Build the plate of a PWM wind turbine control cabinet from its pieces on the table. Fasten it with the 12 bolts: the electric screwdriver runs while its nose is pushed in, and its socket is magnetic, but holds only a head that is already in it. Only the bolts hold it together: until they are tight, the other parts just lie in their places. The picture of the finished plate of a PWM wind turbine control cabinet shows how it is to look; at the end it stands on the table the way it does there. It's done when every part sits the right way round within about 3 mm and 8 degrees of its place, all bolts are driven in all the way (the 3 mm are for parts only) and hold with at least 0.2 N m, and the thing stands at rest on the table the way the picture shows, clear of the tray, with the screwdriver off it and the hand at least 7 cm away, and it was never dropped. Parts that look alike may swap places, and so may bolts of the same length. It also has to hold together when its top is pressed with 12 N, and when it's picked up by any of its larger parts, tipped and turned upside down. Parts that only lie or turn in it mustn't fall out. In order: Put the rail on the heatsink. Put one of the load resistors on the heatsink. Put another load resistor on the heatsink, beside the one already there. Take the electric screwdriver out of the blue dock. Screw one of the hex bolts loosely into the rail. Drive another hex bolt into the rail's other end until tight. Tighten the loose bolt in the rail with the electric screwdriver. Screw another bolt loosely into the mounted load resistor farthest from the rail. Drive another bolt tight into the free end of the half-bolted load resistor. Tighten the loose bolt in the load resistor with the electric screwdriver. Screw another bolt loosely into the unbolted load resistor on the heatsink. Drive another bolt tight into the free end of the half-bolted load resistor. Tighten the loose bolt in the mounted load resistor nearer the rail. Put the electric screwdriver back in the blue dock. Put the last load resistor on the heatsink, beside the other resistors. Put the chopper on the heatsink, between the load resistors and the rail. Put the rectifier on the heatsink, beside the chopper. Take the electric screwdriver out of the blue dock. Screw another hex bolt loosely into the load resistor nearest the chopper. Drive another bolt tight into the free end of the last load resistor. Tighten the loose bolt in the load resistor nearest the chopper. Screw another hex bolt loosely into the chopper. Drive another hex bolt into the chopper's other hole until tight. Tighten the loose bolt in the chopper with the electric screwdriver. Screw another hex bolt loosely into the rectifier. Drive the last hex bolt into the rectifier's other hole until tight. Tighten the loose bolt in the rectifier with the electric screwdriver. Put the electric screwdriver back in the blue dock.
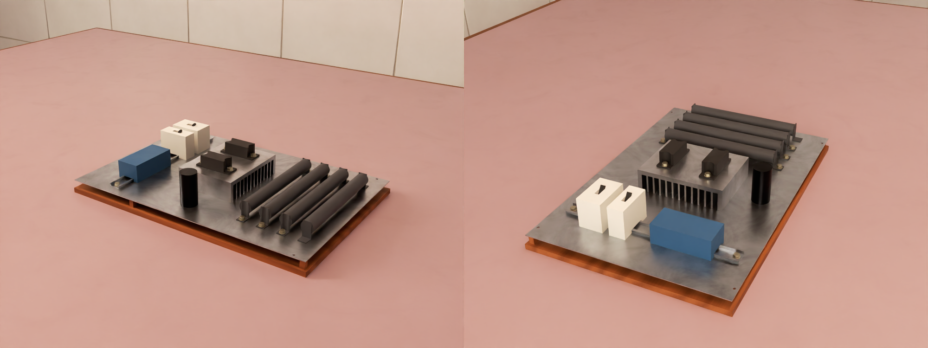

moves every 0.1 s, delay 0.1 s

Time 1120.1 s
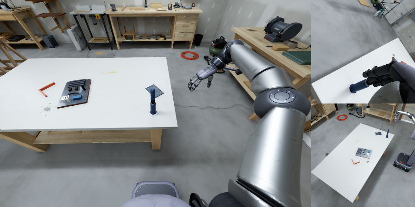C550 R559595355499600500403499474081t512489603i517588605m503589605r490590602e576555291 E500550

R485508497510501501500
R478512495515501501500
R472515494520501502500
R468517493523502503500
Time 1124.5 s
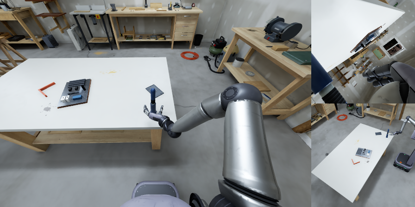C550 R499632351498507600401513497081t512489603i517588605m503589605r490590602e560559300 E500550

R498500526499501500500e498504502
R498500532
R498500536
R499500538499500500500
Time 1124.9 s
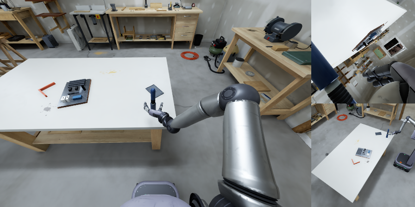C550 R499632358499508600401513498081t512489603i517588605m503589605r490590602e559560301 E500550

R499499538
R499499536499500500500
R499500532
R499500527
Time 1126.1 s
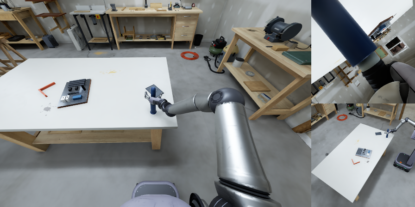C550 R499632381499509600401513497081t512489603i517588605m503589605r490590602e554565304 E500550

hold
Rt500504501i500498500m500498500r500498500
Rt500510502i500495501m500495500r500494500
Ri500496500m500495500
Rt500507501i500503499m500495500r500494500
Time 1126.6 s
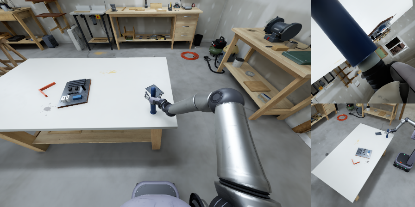C550 R499633381498509600401513497077t513495604i517582606m503586605r490586602e554565304 E500550

Rt500505500m500495500r500494500
Rm500495500r500494500
Rt500503500m500495500r500494500
Rt500504500m500495500r500494500
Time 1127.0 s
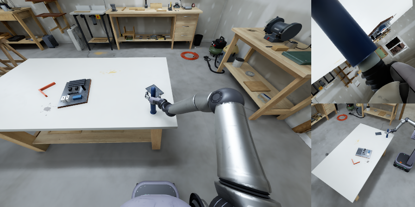C550 R499633381498509600401513497068t513501605i517584606m503580605r490579602e554565304 E500550

Rt500504500m500495500r500494500
Rt500504500m500495500r500495500
Rt500504500m500495500r499495500
Rt500504500m500495500r499495500
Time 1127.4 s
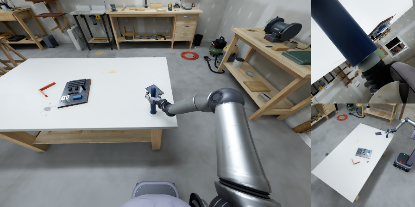C550 R499633381498509600401513497062t513505605i517585606m503574605r490572602e554565304 E500550

Rm500495500r500495500
Rt500503500m500495500r500495500
Rt500503500m500495500r500495500
Rt500504500m500495500r500495500
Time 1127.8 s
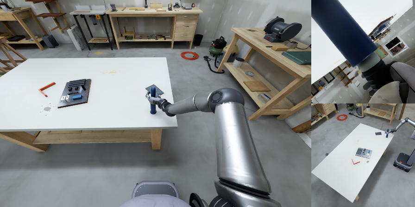C550 R499633381498509600401513497055t513509605i517585606m503568605r489566602e554565304 E500550

Rm500495500r500495500
Rt500503500m500495500r500495500
Rt500503500m500495500r500495500
Rt500503500m500495500r500495500
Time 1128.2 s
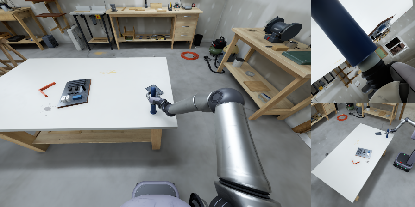C550 R499633381498509600401513497049t513513605i517585606m503562605r489560602e554565304 E500550

Rt500504500m500495500r500495500
Rt500504500m500495500r500495500
Rt500504500m500495500r500495500
Rt500504500m500495500r500495500
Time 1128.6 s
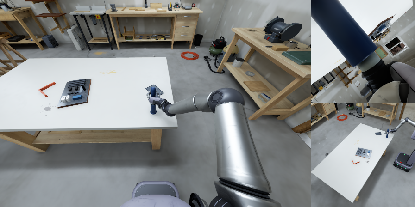C550 R499633381498509600401513497041t513517605i517585605m503556605r489554602e554565304 E500550

Rt500504500m500495500r500495500
Rt500504500m500495500r500495500
Rt500505500m500495500r500495500
Rt500505500m500495500r500495500
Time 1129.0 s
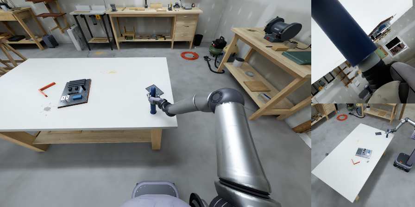C550 R499633381498509600401513497034t513521605i517585605m503550605r489548602e554565304 E500550

Rt500504500m500495500r500495500
Rt500505500m500495500
Rt500505500m500495500
Rt500505500
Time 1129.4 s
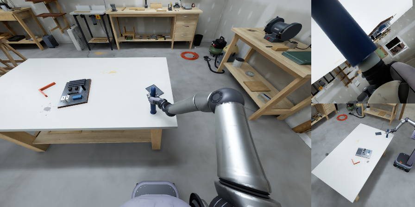C550 R499633381498509600401513497026t513527605i517585605m503544605r489543602e554565304 E500550

Rt500505500
Rt500505500
Rt500505500
Rt500505500
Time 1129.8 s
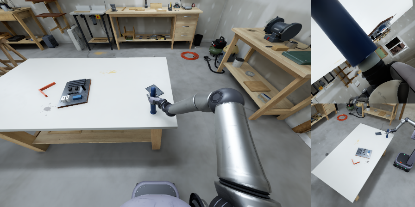C550 R499633381498509600401513497019t513532605i517585605m503542605r489542602e554565304 E500550

Rt500506498i500498501m500498499r500516500
Rt501517492i500490502m500495497r500515500
Rt503527484i500482502m501492495
Rt504528482i500480501m501491494
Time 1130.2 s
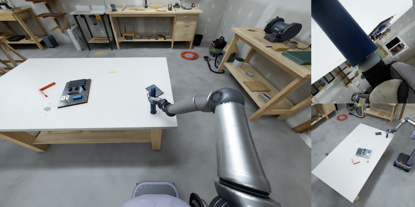C550 R499633381498509600401513497004t514543602i517579607m503540604r489555602e554565304 E500550

Rt502517488m501491496
Rt499504498i500492500m500494498
Rt499502502i500491498m501495499r500496500
Rt500506501i500490497r500492500
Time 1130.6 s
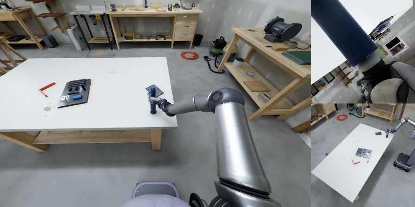C550 R499633381498509600401513497000t516558593i517565608m504532600r489557602e554565304 E500550

Rt501510497r500492500
R500501502t502514493i500497498
R499503502t503519488i500501500m500498499
R499505502t504520487m500497499
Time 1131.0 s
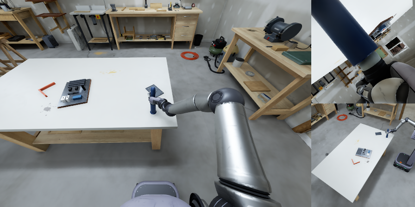C550 R499633381498509600401513497000t514552600i517560605m504532601r489549602e554565304 E500550

R499507502
R499509502t503518489i500497500m501495498
R499510502500501499500m501494496
hold
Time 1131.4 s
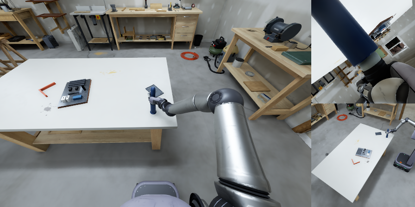C550 R499633382498509600401512497000t514553599i517562605m504533603r489549602e554566305 E500550

R499510502t504520487i500494499m501495497
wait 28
R499509502
R499507502
R500503502502500498500
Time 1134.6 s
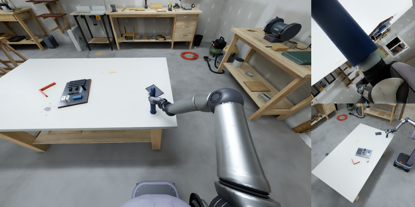C550 R499633382498511599401513497000t514553599i517560605m504533602r489549602e554566305 E500550

R500499502503500497500
R500495501503500497500
R500489501503501497500
R500483501503501497500
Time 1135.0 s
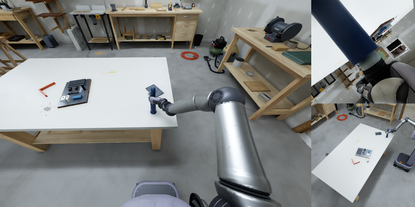C550 R499632381498510599401515497000t514553599i517560605m504532602r489549602e554564303 E500550

R500475500e504483495
R499469499
R499465499
R499462499
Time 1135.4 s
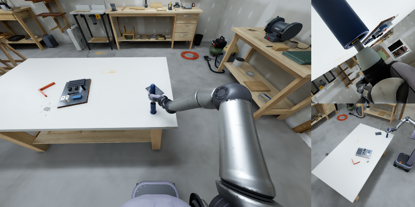C550 R499625381499508600402517498000t515553599i517560605m504532602r489549602e555559302 E500550

R499461499
R499460498t503519487
R500461498
R500462499t502519488
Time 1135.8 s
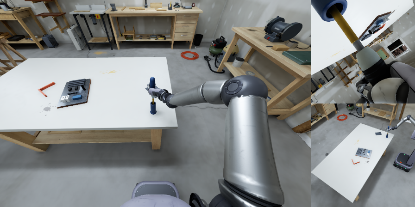C550 R499613381499507600402518498000t515554598i517560605m504532602r489549602e556551299 E500550

R499468499t502517489e507483490
R499477500
R499487499t503519488
R499493497
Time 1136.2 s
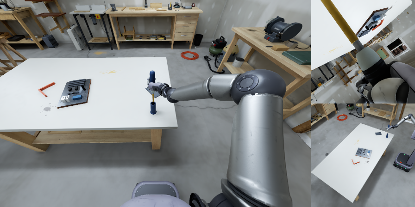C550 R499604381499507600402518498000t514554598i517560605m504532602r489549602e558545295 E500550

R499497491
R500498481
R501499468499500500500
R501499454
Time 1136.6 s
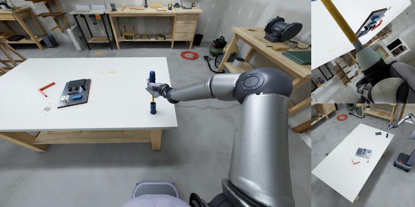C550 R499603378499507600402517498000t514553599i517560605m504532602r489549602e558543294 E500550

R501499447
R501500449
R501500460
R500500475e504494493
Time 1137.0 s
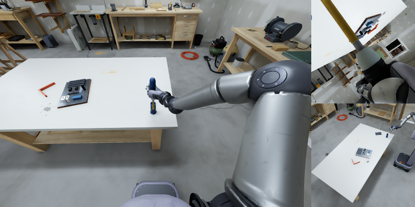C550 R500603363499508600402517498000t514553599i517560605m504532602r489549602e559537289 E500550

R499499487
hold
hold
hold
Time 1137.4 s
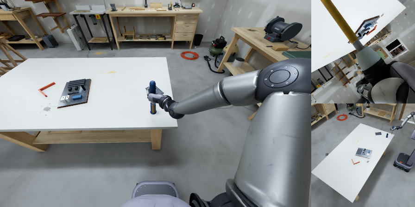C550 R500603358499508600402517498000t514553599i517560605m504532602r489549602e560535287 E500550

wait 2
Rt503520487
hold
B502502500
B507508500
B513515500
